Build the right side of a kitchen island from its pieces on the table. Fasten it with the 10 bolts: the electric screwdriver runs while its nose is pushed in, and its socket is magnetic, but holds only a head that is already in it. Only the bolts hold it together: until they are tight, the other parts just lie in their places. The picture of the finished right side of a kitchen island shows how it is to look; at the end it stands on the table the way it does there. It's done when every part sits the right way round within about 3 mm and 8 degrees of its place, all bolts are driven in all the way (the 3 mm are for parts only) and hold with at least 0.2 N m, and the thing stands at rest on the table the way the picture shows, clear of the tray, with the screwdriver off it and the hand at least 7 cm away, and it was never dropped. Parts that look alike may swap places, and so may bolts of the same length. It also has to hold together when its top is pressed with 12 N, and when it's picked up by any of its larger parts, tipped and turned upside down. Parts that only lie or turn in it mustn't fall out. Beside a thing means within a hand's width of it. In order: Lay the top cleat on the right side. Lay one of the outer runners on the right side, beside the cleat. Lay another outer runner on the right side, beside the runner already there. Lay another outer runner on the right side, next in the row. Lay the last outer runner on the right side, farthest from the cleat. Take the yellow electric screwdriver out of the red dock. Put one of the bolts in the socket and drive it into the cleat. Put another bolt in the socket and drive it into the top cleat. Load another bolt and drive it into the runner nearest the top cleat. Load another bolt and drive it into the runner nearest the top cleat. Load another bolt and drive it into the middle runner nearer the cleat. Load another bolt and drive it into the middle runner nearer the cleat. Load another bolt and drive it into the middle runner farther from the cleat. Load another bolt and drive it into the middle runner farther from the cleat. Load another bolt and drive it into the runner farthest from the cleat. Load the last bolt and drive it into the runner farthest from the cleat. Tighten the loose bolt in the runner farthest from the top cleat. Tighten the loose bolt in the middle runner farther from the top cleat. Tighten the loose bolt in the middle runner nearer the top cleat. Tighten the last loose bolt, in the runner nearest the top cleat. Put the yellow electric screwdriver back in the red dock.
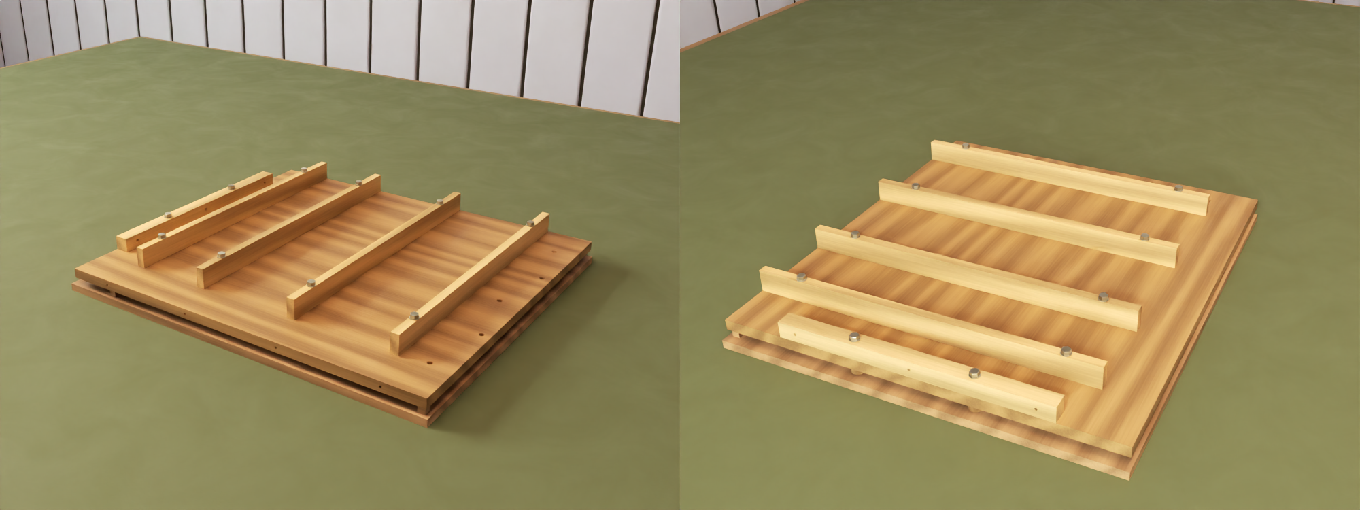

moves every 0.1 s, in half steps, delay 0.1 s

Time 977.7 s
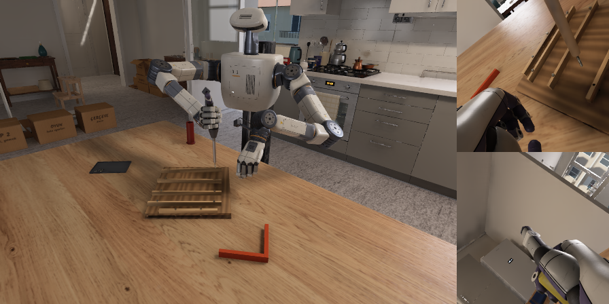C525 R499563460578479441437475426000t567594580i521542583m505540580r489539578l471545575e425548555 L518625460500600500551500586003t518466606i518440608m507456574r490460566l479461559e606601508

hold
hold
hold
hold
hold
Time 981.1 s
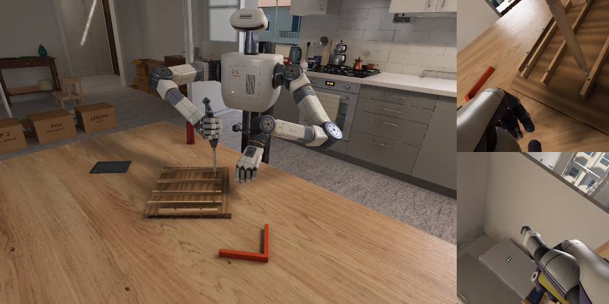C525 R500573460578480441437475426000t567594580i521542583m505540580r489539578l471545575e426555554 L517630460500600500551500586003t518466606i518440608m507456574r490460566l479461559e606603509

hold
hold
hold
hold
hold
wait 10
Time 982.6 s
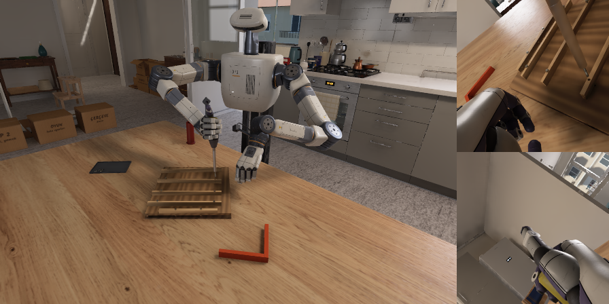C525 R500573460578480441437475426000t567594580i521542583m505540580r489539578l471545575e426555554 L517630460500600500551500586003t518466606i518440608m507456574r490460566l479461559e606603509

hold
hold
hold
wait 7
R500502500
R499504497
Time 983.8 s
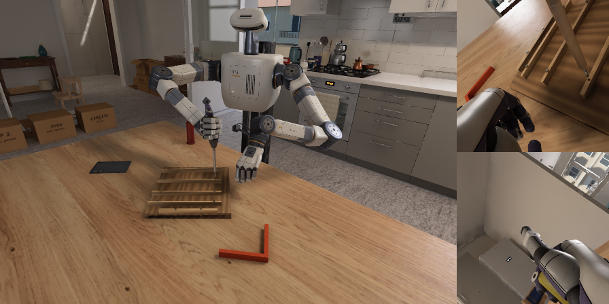C525 R500573460578480441437475426000t567594580i521542583m505540580r489539578l471545575e426555554 L517630460500600500551500586003t518466606i518440608m507456574r490460566l479461559e606603509

R499508497
R499508497
R500508500
R500506500
R501506503
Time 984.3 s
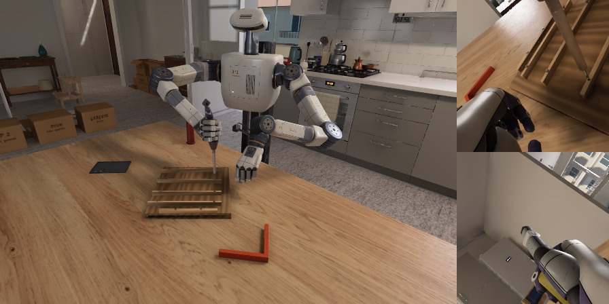C525 R500575460578480441438475426000t567594580i521542583m505540580r489539578l471545575e427556554 L517630460500600500551500586003t518466606i518440608m507456574r490460566l479461559e606603509

R502506501
R502504501
R500504500
R500502500
hold
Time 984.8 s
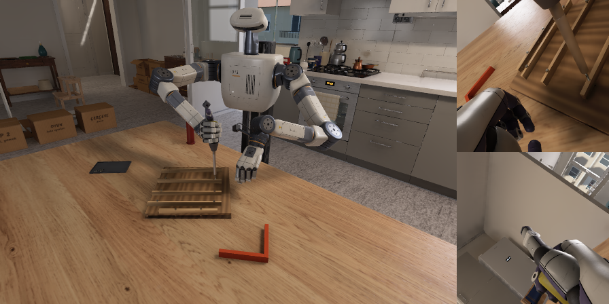C525 R500577460578480441438475426000t567594580i521542583m505540580r489539578l471545575e427557554 L517630460500600500551500586003t518466606i518440608m507456574r490460566l479461559e606603509

hold
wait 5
R500500500
R500502500
hold
R502502501
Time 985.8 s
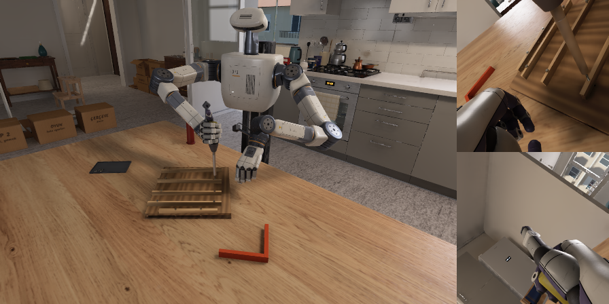C525 R500577460578480441437475426000t567594580i521542583m505540580r489539578l471545575e427558554 L517630460500600500551500586003t518466606i518440608m507456574r490460566l479461559e606603509

hold
hold
hold
hold
hold
hold
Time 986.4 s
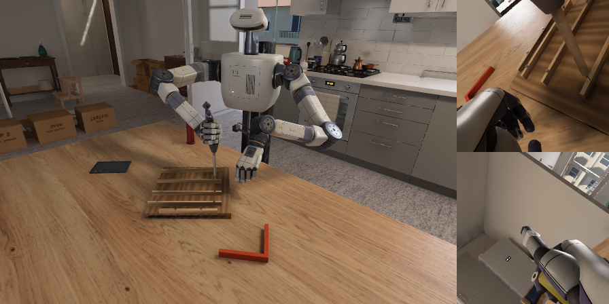C525 R500578460578480441438475426000t567594580i521542583m505540580r489539578l471545575e427558553 L517630460500600500551500586003t518466606i518440608m507456574r490460566l479461559e606603509

hold
hold
R500500500
R500504500
R500506500
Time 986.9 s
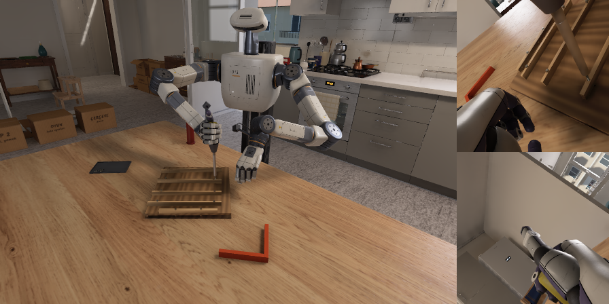C525 R500578460578480441437475426000t567594580i521542583m505540580r489539578l471545575e427558553 L517630460500600500551500586003t518466606i518440608m507456574r490460566l479461559e606603509

R500508500
R500506500
R502506501
R501504503
R500502504
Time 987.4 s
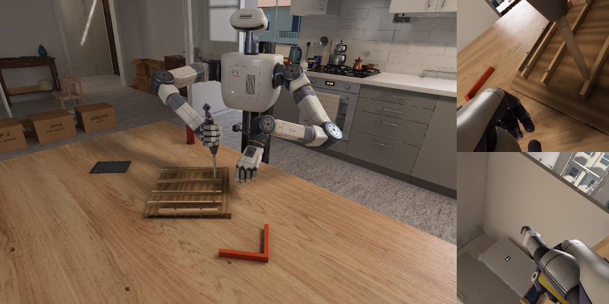C525 R500580460578480441438475426000t567594580i521542583m505540580r489539578l471545575e428559553 L517630460500600500551500586003t518466606i518440608m507456574r490460566l479461559e606603509

R499498506
hold
R500496504
R500498504
R500500504
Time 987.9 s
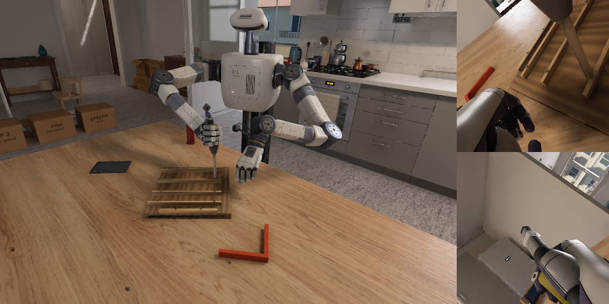C525 R500580461578480441437475426000t567594580i521542583m505540580r489539578l471545575e427559554 L517630460500600500551500586003t518466606i518440608m507456574r490460566l479461559e606603509

R499502502
R500504500
R500504500
hold
R500504500e503496497
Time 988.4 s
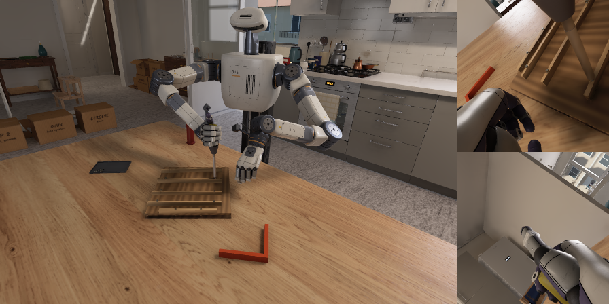C525 R500580461578480441438475426000t567594580i521542583m505540580r489539578l471545575e427560554 L517630460500600500551500586003t518466606i518440608m507456574r490460566l479461559e606603509

hold
hold
hold
hold
hold
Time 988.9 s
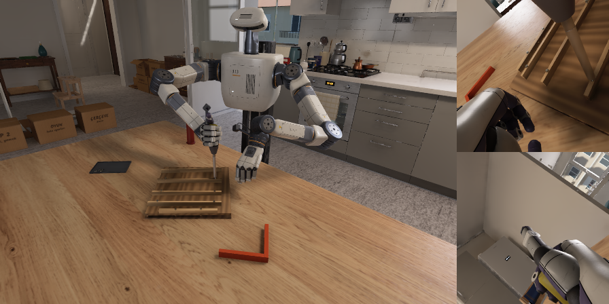C525 R500580461578480441438475426000t567594580i521542583m505540580r489539578l471545575e427559554 L517630460500600500551500586003t518466606i518440608m507456574r490460566l479461559e606603509

hold
R500504500
hold
hold
hold
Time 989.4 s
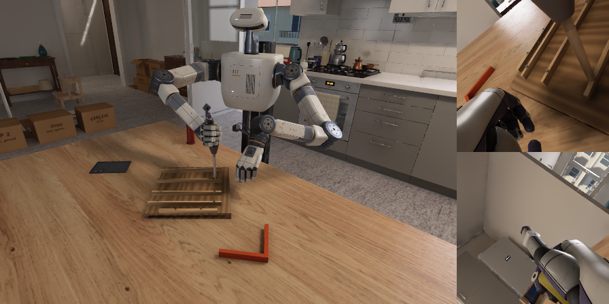C525 R500580461578480441438475426000t567594580i521542583m505540580r489539578l471545575e427559553 L517630460500600500551500586003t518466606i518440608m507456574r490460566l479461559e606603509

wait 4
R500500500
R500498500
R499498502
R498498504
R498500504
R497500501
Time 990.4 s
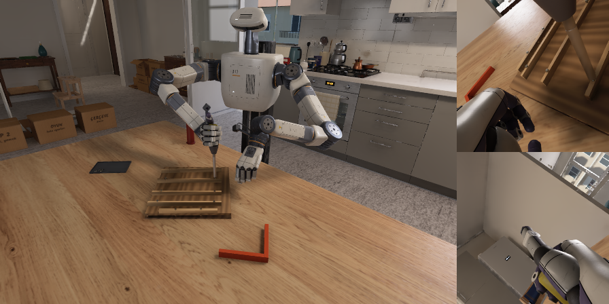C525 R500580461578480441438475426000t567594580i521542583m505540580r489539578l471545575e427559554 L517630460500600500551500586003t518466606i518440608m507456574r490460566l479461559e606603509

R497500497
R500500496
R502500496
R503500497
R503500499
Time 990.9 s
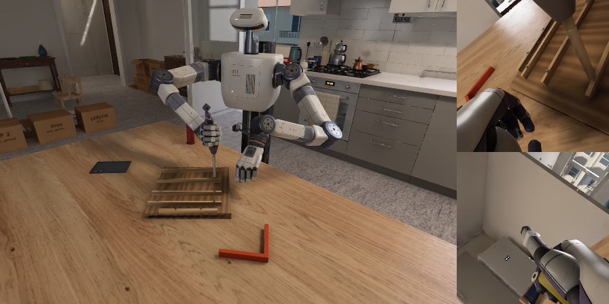C525 R500580461578480441438475426000t567594580i521542583m505540580r489539578l471545575e427559554 L517630460500600500551500586003t518466606i518440608m507456574r490460566l479461559e606603509

R504498502
R502498505
hold
R498498504
R497498503
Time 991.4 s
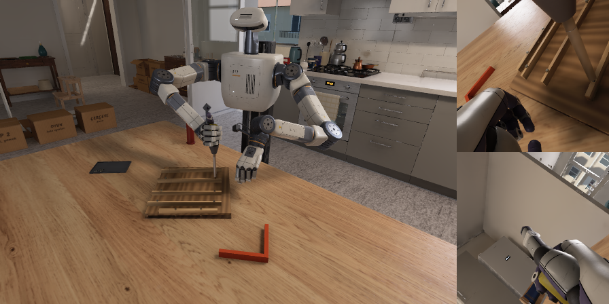C525 R500580461578480441438475426000t567594580i521542583m505540580r489539578l471545575e427559554 L517630460500600500551500586003t518466606i518440608m507456574r490460566l479461559e606603509

R497500501
R499500497
R500500496
R500500496
R501500498
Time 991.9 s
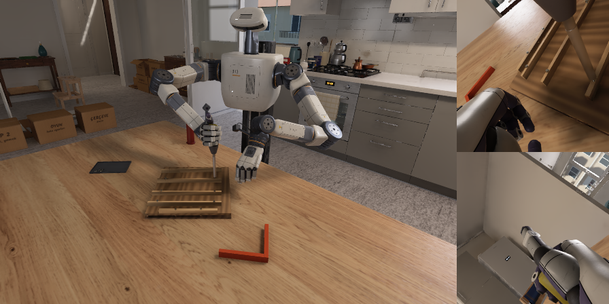C525 R500580461578480441438475426000t567594580i521542583m505540580r489539578l471545575e427559554 L517630460500600500551500586003t518466606i518440608m507456574r490460566l479461559e606603509

R502500501
hold
hold
hold
hold
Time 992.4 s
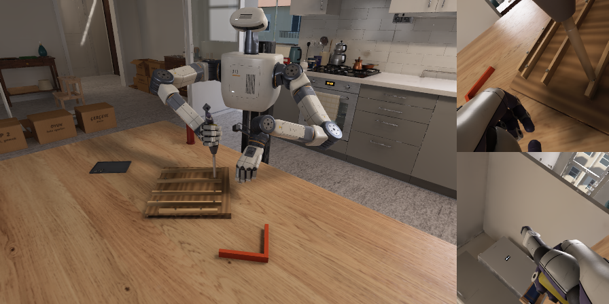C525 R500580461578480441438475426000t567594580i521542583m505540580r489539578l471545575e427559554 L517630460500600500551500586003t518466606i518440608m507456574r490460566l479461559e606603509

hold
hold
hold
hold
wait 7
R500502500
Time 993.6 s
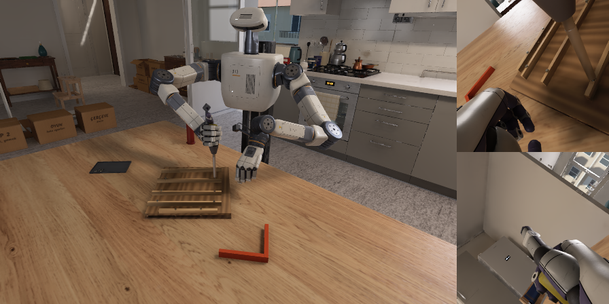C525 R500580461578480441438475426000t567594580i521542583m505540580r489539578l471545575e427559554 L517630460500600500551500586003t518466606i518440608m507456574r490460566l479461559e606603509

R503504499
R503508499
R503510497
R503510499
R501510498
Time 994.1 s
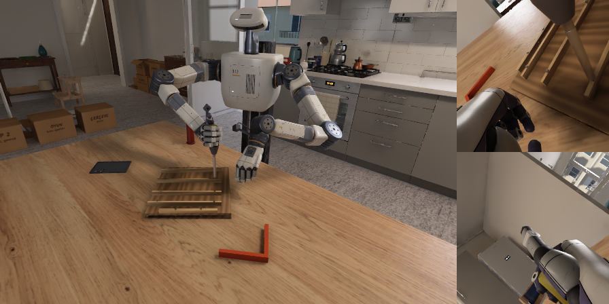C525 R501581461578481441438475426000t567594580i521542583m505540580r489539578l471545575e428559553 L517630460500600500551500586003t518466606i518440608m507456574r490460566l479461559e606603509

R501510498
hold
hold
hold
hold
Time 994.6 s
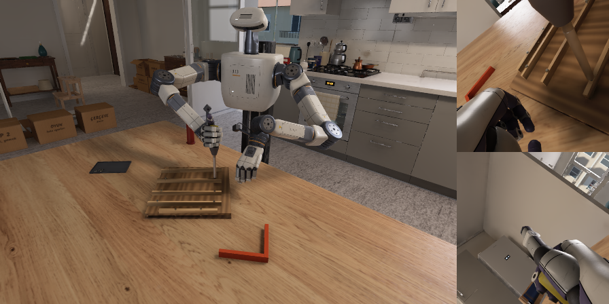C525 R501581461578481441438474426000t567594580i521542583m505540580r489539578l471545575e428560553 L517630460500600500551500586003t518466606i518440608m507456574r490460566l479461559e606603509

hold
hold
hold
hold
hold
